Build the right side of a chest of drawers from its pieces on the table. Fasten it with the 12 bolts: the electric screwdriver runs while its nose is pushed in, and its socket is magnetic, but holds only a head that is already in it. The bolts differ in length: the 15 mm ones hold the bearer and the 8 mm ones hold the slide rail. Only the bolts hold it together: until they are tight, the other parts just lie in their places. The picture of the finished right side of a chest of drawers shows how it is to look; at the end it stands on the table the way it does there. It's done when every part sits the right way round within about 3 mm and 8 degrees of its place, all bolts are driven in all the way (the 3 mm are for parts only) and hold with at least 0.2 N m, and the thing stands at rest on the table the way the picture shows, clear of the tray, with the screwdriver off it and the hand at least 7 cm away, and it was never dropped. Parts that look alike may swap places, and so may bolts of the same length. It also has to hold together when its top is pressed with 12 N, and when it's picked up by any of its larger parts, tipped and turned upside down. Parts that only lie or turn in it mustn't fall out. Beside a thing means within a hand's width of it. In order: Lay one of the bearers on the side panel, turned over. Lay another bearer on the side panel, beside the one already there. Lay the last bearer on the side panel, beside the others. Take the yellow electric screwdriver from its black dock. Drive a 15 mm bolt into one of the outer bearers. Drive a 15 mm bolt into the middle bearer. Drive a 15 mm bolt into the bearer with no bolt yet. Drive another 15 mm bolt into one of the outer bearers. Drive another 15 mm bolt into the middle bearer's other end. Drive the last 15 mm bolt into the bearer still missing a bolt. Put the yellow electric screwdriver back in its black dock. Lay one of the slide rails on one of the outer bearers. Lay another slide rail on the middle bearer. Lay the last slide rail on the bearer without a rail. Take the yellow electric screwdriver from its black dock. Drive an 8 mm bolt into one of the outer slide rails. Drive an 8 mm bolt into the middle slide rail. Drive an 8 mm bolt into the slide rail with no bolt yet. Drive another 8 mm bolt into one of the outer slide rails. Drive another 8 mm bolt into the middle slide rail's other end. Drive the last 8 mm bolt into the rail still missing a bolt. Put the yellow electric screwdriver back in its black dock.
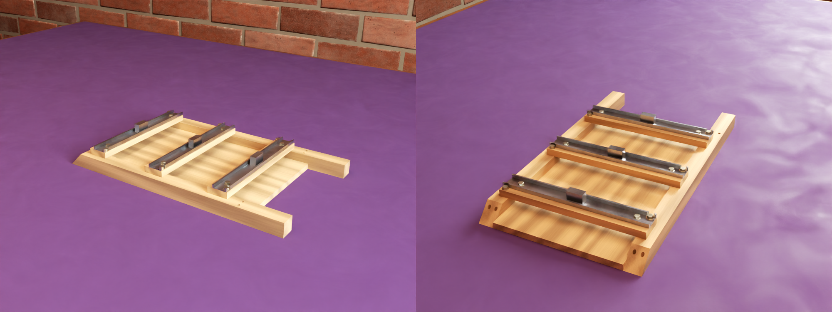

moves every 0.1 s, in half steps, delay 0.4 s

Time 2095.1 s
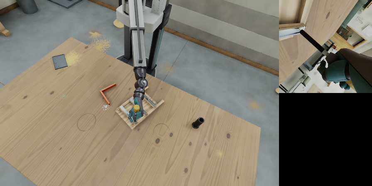C557 R502699334427510432568517429000t536564603i519532573m506529574r492526569l480528569e517678411

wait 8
Rm501500500r500504487
Ri501500493
hold
Rm500500499
hold
R500500500
hold
hold
R496498500r500503486
hold
hold
hold
Rm500500498
hold
Rm499500498
Ri500499494
hold
hold
hold
Rr499503486
Rm501500499
hold
hold
hold
hold
Rr500503486
Rm500499499
Ri501499494
hold
hold
hold
hold
Rm500500499
hold
hold
hold
hold
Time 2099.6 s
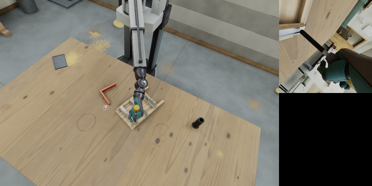C557 R502699334427510432568517429000t536564603i519531574m506528574r492526569l480528569e517678411

Ri501499493m500501498
Rr500503486
hold
hold
hold
hold
hold
hold
Rm499500499
hold
Rm500499499
hold
hold
hold
hold
hold
hold
Rm500500499
Ri500499493
hold
hold
hold
hold
hold
hold
hold
hold
hold
hold
Rm500501499
Ri501499494
hold
hold
hold
hold
Rm501500499
hold
Rm500499499
hold
hold
hold
hold
hold
hold
Rm500500498
hold
hold
hold
hold
hold
hold
hold
Rm500500499
hold
hold
hold
hold
hold
hold
hold
hold
hold
hold
hold
Ri501499493
hold
hold
hold
hold
hold
hold
hold
hold
hold
hold
hold
Ri500499493
hold
hold
hold
hold
hold
hold
hold
hold
hold
hold
hold
Ri501499494
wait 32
Ri501499493
hold
hold
hold
hold
hold
hold
hold
hold
hold
hold
hold
hold
hold
hold
hold
hold
Ri500499493
hold
hold
hold
hold
hold
hold
Rm501500500
hold
hold
Rm500500499
hold
Ri501499494m499500499
hold
hold
hold
hold
hold
hold
hold
hold
hold
hold
hold
Rm500500498
hold
hold
hold
Rm501500499
hold
hold
hold
hold
hold
hold
Rm499500499
hold
hold
hold
hold
hold
hold
Ri501499493
hold
Rm501500499
hold
hold
hold
hold
hold
hold
hold
Rm499500499
hold
Ri500499493
hold
hold
hold
hold
hold
Rm501500499
hold
hold
hold
hold
Rm500499499
Ri501499494
hold
hold
hold
hold
Rm500500498
hold
hold
hold
Rm499501499
hold
hold
hold
hold
hold
Rm501500499
hold
hold
Rm500499499
hold
hold
hold
Ri501499493
hold
hold
hold
hold
hold
Rm500500498
hold
Rl502499478
hold
hold
Rl503499478
Rm500501499
hold
hold
hold
Ri500499493m500500499
hold
hold
hold
Rm500499499
hold
hold
hold
Rl503499478
hold
hold
hold
Ri501499494
hold
hold
Rm500500498
hold
hold
Rl504500478
hold
hold
Rl503499478
hold
hold
Rm500501499l503499478
hold
hold
hold
hold
Rm500500499
hold
hold
Rm500499499
Rl502499478
hold
hold
Rl503499478
hold
hold
hold
hold
hold
Ri501499493
hold
hold
hold
hold
Rm501501498
hold
Rl504499478
Rm500500499
hold
hold
Rl503499478
hold
Rm499500499
Ri500499493
hold
hold
Rm500499499l503499478
hold
hold
hold
hold
Rt498502499m501500499
hold
Rl502499478
hold
Ri501499494
Rl503499478
hold
hold
hold
Rm499501499
hold
hold
hold
hold
hold
hold
Rm501500498
Rl504500478
R496502500
R496506500m500499499r500503487
R498508500l503499478
R498510502
R498510500500500498500
Rl503499478
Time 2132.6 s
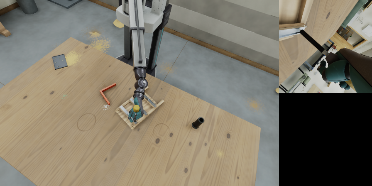C557 R501699334427510432568517429000t536564603i519531574m506529574r492526569l480528569e517679411

hold
R498506500
R498506500
R498506500i501499493
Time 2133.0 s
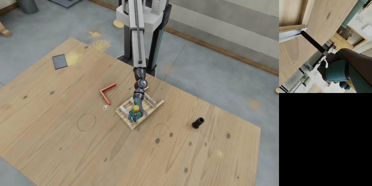C557 R501700334427511432568516429000t536564603i519531574m506529574r492526569l480527569e516679410

hold
R498506500
R498508500
hold
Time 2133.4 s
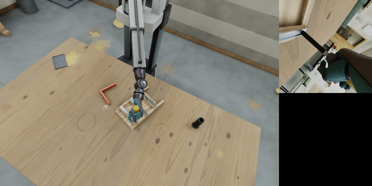C557 R501700334427512432569516429000t536564603i519531574m506529574r492526569l479527569e516679410

Rm500500498
hold
hold
R498508498
